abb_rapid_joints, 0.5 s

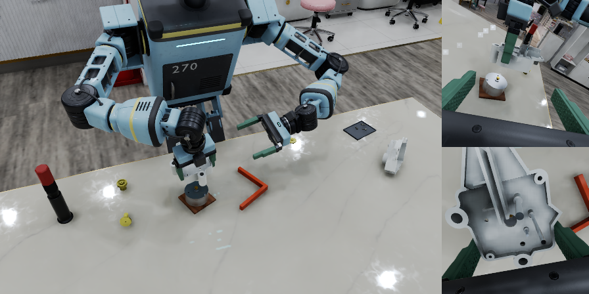R joints 107 31 -85 92 95 -92 53, 495 -128 157, -18 8 -98, -13 99 11, 93. L joints 74 49 -67 106 -42 38 -65, 461 56 191, 2 -98 -18, -97 -7 25, 110. Torso joints 426. Camera 1219 -309 910, -70 25 -67, 34 94 0
T_ROB_R: MoveAbsJ [106.7,31.1,-85.3,92.0,94.9,-91.8,52.9], vmax, fine, tool0;
T_ROB_R: g_MoveTo 93.5;
T_ROB_L: MoveAbsJ [74.1,49.2,-67.1,106.2,-41.7,37.7,-64.5], vmax, fine, tool0;
T_ROB_L: g_MoveTo 110.0;
Set_torso [425.6];

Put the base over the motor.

T_ROB_R: MoveAbsJ [105.0,45.7,-88.5,101.0,84.0,-86.4,36.8], vmax, fine, tool0;
T_ROB_R: g_MoveTo 83.0;
T_ROB_L: MoveAbsJ [92.7,63.2,-73.8,109.9,-56.0,54.0,-44.1], vmax, fine, tool0;
Set_torso [424.3];
